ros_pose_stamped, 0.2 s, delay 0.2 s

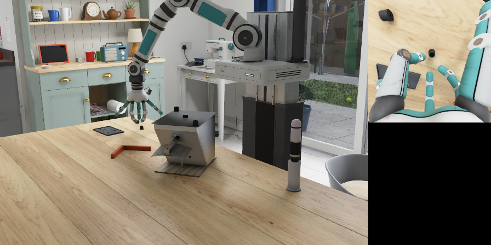R 404 -416 59, 0 0 -100, 50 87 0, 40, tips 0 -27 147, 113 -37 129, 17 23 147, -16 23 146, -113 -37 129. Base. Camera 1396 1487 571, -54 -81 -24, -83 56 -2
pose: {position: {x: 0.4041, y: -0.4156, z: 0.0588}, orientation: {x: -0.258, y: -0.966, z: 0.001, w: 0.001}}
gripper: {position: 0.0399}
thumb: {thumb_x: 0.0000, thumb_y: -0.0273, thumb_z: 0.1466}
index: {index_x: 0.1126, index_y: -0.0369, index_z: 0.1292}
middle: {middle_x: 0.0166, middle_y: 0.0229, middle_z: 0.1468}
ring: {ring_x: -0.0164, ring_y: 0.0231, ring_z: 0.1465}
little: {little_x: -0.1130, little_y: -0.0367, little_z: 0.1290}
base: {forward: 0.0000, left: 0.0000, turn_left: 0.000}

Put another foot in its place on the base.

pose: {position: {x: 0.3937, y: -0.4125, z: 0.0305}, orientation: {x: -0.258, y: -0.966, z: 0.001, w: 0.000}}
gripper: {position: 0.0235}
thumb: {thumb_x: 0.0000, thumb_y: -0.0182, thumb_z: 0.1426}
index: {index_x: 0.1037, index_y: -0.0339, index_z: 0.1365}
middle: {middle_x: 0.0116, middle_y: 0.0159, middle_z: 0.1437}
ring: {ring_x: -0.0124, ring_y: 0.0171, ring_z: 0.1435}
little: {little_x: -0.1058, little_y: -0.0346, little_z: 0.1353}
base: {forward: 0.0000, left: 0.0001, turn_left: 0.000}
